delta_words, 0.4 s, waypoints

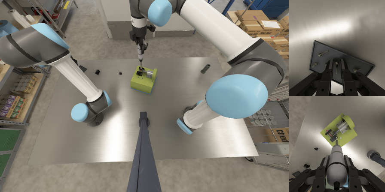R -25 445 511, 0 100 0, 53 0 -85, 34. L -707 809 636, -4 98 -21, 18 21 96, 15. Camera 840, 0 92 39, 100 0 0

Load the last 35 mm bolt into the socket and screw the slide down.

R up 1 tipaway 0 close 10 L right 6 up 14 near 3 tipaway 5 tipright 1
